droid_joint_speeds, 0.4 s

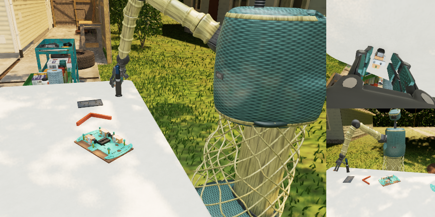R joints 127 32 -37 100 -17 6 42, 556 -837 31, 20 -45 -87, 92 39 1, 50. Torso joints 631. Base. Camera 777 937 599, -29 -87 -40, -95 31 3

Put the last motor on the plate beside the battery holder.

[0.01, 0.01, 0.00, 0.01, -0.01, 0.00, 0.00, 0.87, 0.000, 0.000, 0.000, 0.000]
